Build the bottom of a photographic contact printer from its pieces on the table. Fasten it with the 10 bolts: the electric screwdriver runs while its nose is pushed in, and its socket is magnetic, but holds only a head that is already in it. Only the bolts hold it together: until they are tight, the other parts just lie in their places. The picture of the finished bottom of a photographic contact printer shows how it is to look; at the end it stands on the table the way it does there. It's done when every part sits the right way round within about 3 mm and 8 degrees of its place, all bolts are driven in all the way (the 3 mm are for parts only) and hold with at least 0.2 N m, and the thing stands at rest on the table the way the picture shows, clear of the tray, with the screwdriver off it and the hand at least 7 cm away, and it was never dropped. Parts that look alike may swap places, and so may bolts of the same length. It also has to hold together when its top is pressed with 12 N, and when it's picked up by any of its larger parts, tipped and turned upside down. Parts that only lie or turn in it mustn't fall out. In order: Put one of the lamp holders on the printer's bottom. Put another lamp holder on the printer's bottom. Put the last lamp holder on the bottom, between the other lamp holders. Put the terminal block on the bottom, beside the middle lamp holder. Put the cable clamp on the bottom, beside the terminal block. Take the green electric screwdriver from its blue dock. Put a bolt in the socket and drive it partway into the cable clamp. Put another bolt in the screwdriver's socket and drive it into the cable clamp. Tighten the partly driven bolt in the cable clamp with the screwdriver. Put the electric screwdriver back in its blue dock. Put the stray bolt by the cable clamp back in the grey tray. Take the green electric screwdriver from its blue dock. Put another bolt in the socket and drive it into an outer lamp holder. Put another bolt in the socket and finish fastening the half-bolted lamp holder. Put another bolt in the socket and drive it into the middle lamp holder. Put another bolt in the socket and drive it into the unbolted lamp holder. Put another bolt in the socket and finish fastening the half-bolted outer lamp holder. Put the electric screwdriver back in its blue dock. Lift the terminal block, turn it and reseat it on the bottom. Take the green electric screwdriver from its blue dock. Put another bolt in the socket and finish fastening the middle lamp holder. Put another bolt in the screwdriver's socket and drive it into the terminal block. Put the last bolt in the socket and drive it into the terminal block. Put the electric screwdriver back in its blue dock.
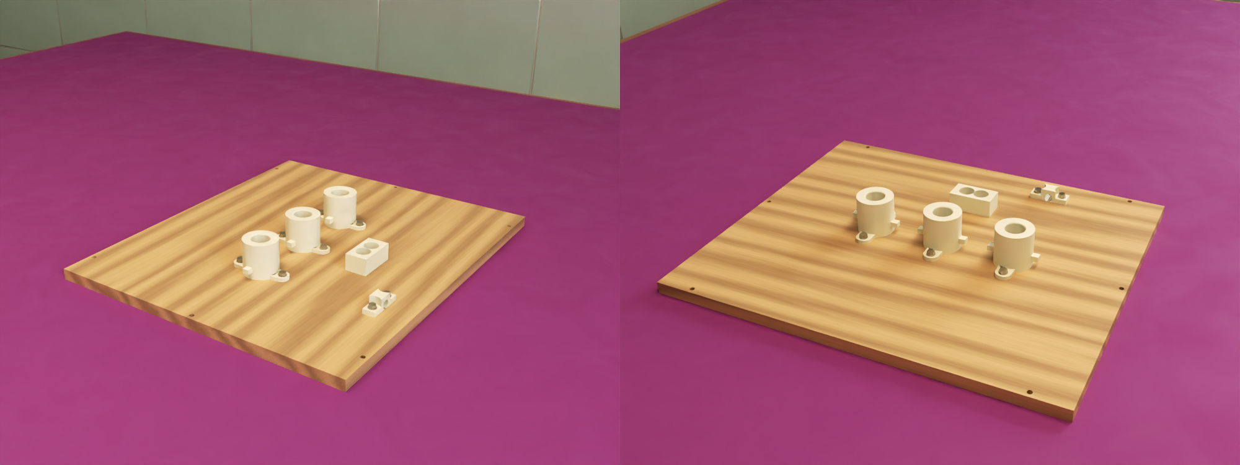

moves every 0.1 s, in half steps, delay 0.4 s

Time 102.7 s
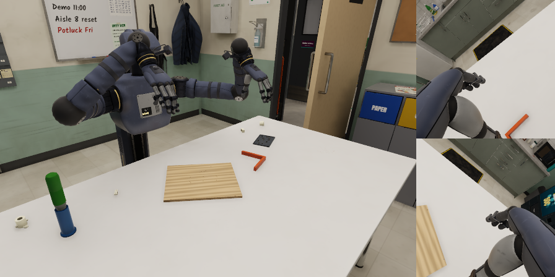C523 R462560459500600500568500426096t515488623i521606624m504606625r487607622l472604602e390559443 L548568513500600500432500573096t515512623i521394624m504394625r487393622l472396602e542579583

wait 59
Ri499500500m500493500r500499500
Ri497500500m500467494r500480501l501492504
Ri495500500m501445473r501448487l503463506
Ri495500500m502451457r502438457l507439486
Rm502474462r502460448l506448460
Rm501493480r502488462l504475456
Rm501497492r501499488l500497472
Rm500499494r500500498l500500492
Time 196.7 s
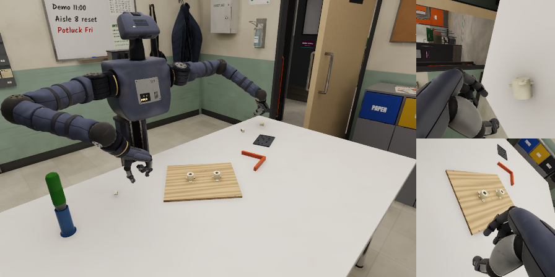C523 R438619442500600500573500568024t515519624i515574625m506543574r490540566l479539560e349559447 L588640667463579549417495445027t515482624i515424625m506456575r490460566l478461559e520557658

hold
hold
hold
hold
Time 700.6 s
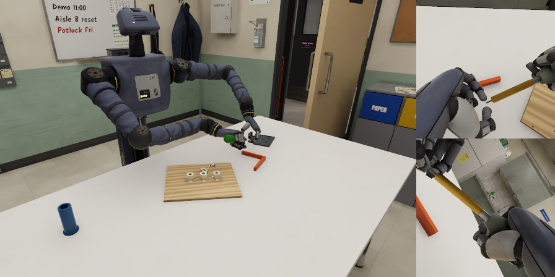C523 R536627502540576448585448489000t536565602i519535573m505533572r491528569l479528568e432599480 L546631536454579460420483557004t518467606i518439608m506456574r490460566l479461559e531564644

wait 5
Rt497505497
hold
Rr498514482
hold
hold
Rl498513478
hold
hold
hold
hold
Rr498514481
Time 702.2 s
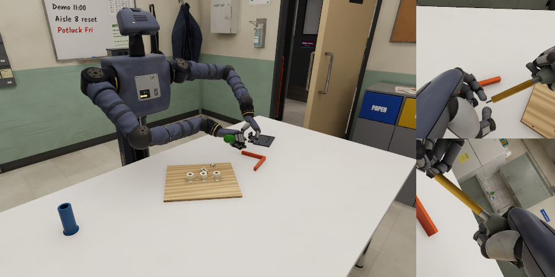C523 R536627502540576448585448489000t537565602i519535573m505533572r491528569l479528568e432599480 L546631536454579460420483557004t518467606i518439608m506456574r490460566l479461559e531564644

Rl499513478
hold
hold
hold
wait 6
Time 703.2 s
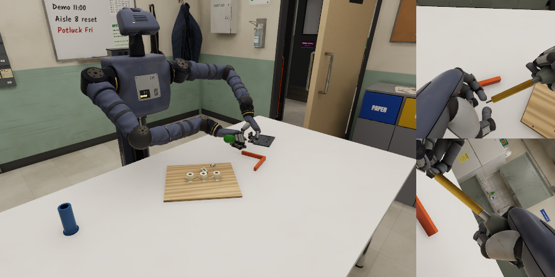C523 R536627502540576448585448489000t537565602i519535573m505533572r491528569l479528568e432599480 L546631536454579460420483557004t518467606i518439608m506456574r490460566l479461559e531564644

Rr499514481
hold
hold
hold
Ri503511482
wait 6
R497496499
R495494494
R490490485498500501500 L498500496499502498500
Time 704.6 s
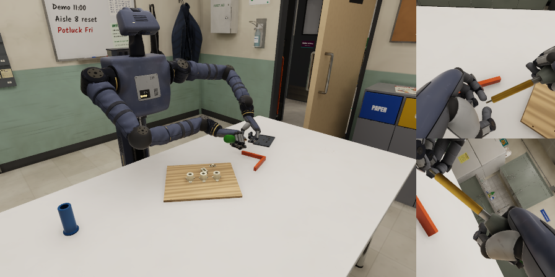C523 R536627502540576448585448489000t537565602i520535573m505533572r491528569l479528568e432599480 L546631536454579460420483557004t518467606i518439608m506456574r490460566l479461559e531564644

R482486473492500506500 L497504486500508496500
R473480460485500510500t497505498e487476466 L497508472500518491500
R464474449477498516500 L498512454502530486500
R459470442466498522500r498514481 L499516437503540480500
R456470442457498527500 L497522425503548476500
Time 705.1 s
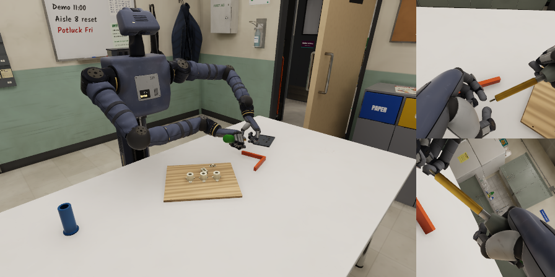C523 R535626500539575447585448490000t537565602i520535573m505533572r492528569l479528568e431599478 L546631535454579460420484558004t518467606i518439608m506456574r490460566l479461559e531564644

R456468442453500531500e493450461 L497524416501554472500
R457470443451500532500 L496526414500558470500
R463472450451500532500 L496524414502558470500
R465480455453500531500e501456479 L496524414502556470500e511526391
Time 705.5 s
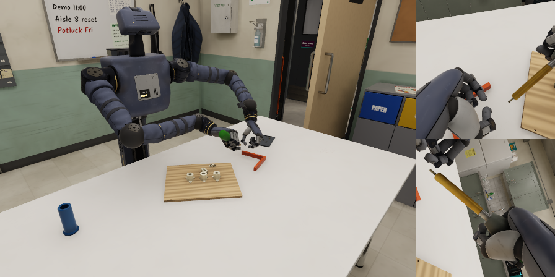C523 R527621488531567433591459501000t537565602i520535573m505533572r491528569l479528568e428593470 L546635525455585472435491576004t518467606i518439608m506456574r490460566l479461559e534570635

R468484460453498531500 L496522419501554472500
R471490466455498530500 L496520428501548475500
R476496472459500526500t498504498 L495516442501540479500
R480504479466500522500t498501499 L496510462501528484500
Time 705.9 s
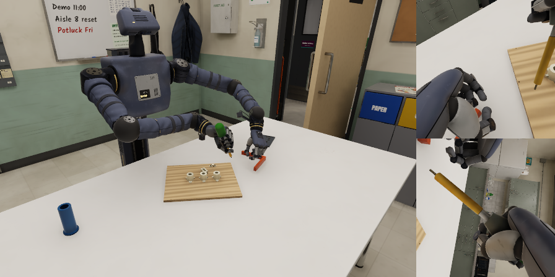C523 R518614476519544412598483512000t537565602i520535573m505533572r491528569l479528568e426583463 L546640507466593490471499596004t518467606i518439608m506456574r490460566l479461559e538580615

R485514488477500516500e504490500 L498506479502516490500
R489520497487500509500i502511482 L498504492500508496500
R494522501493500504500 L499500498499502498500
R496522502t498502499
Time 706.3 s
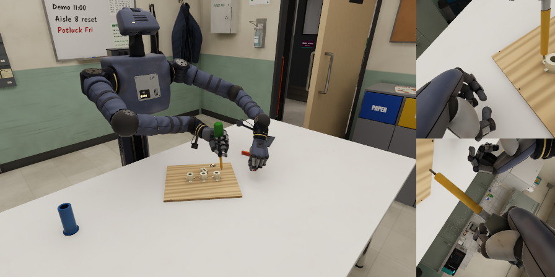C523 R512612468514517402599507515000t537565602i520535573m505533572r491528569l479528568e426576460 L546645493480598500505501600004t518467606i518439608m506456574r490460566l479461559e538584594

R498518501
R501512502
R501508502503500501500t497502499
Rt497503499
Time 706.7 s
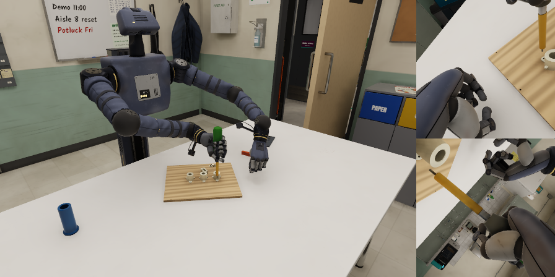C523 R510616467513507401598515514000t537564602i520534573m505533572r491528569l479528568e427576461 L545646491483598502510500600004t518467606i518439608m506456574r490460566l479461559e537585589

R498500501t496503499
Rt498502499
hold
hold
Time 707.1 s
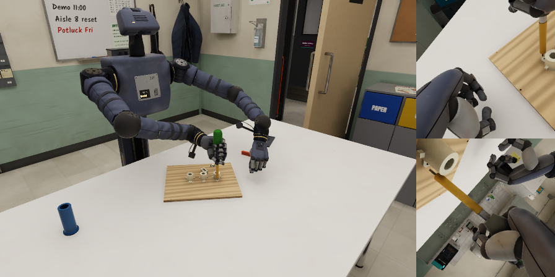C523 R510619467513507401598515514000t537564602i520534572m505533572r491528569l479528568e427578462 L545646491483599502510500600004t518467606i518439608m506456574r490460566l479461559e537585589

hold
Rr498514482
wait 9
Rr499514481
hold
hold
hold
hold
R499498503
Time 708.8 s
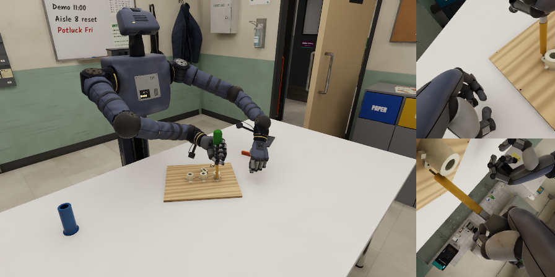C523 R510619467513507401598515514000t537564602i519534573m505533572r491528569l479528568e427578462 L545646491483599502510500600004t518467606i518439608m506456574r490460566l479461559e537585589

R501500506
R501502506504500500500i502511483
hold
R499500503
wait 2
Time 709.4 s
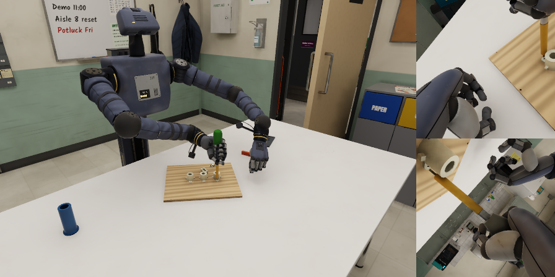C523 R510619468513507401598515514000t537564602i519534573m505533572r491528569l479528568e427579462 L545646491483599502510500600004t518467606i518439608m506456574r490460566l479461559e537585589

R500500500
hold
R498502501
hold
R500500500
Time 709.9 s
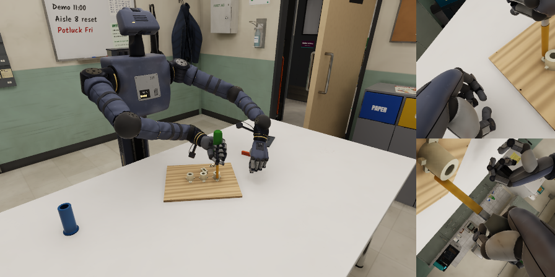C523 R510620468513508401598515514000t537564602i519534573m505533572r491528569l479528568e427579462 L545646491483599502510500600004t518467606i518439608m506456574r490460566l479461559e537585589

hold
Rr498514482
R498498501
hold
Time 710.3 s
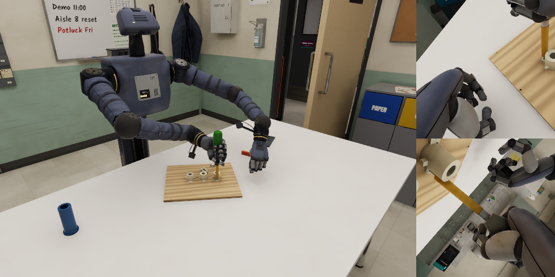C523 R510620468513508401598515514000t537564602i519534573m505533572r491528569l479528568e427579462 L545646491483599502510500600004t518467606i518439608m506456574r490460566l479461559e537585589

Rm500509483
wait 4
Rt497502499
Rt497503499
Rt498502499
Rt498502500r498514481
hold
hold
Rt498502499
R500500500m500510484
hold
R498502501
hold
hold
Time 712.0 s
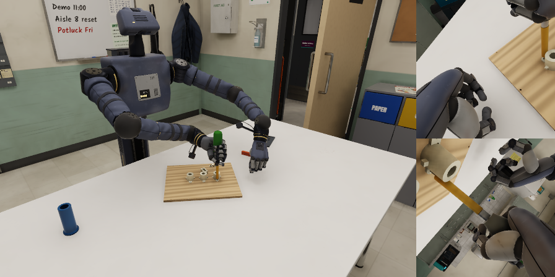C523 R510620468513508401598515514000t537563603i519534573m506533572r491528569l479528568e427580462 L545646491483599502510500600004t518467606i518439608m506456574r490460566l479461559e537585589

R500500500
R500502500
Ri503511483r499514481
R500500500
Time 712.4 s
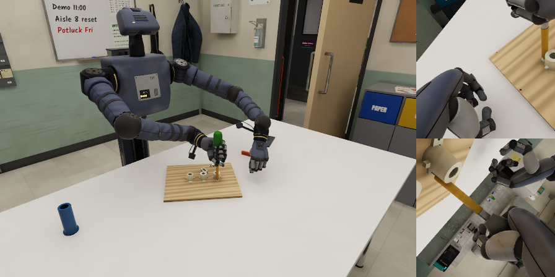C523 R510621468513508401598515514000t537563603i519534573m506533572r491528569l479528568e427580462 L545646491483599502510500600004t518467606i518439608m506456574r490460566l479461559e537585589

R498500501
R498500501t498502499
Ri502511483
hold
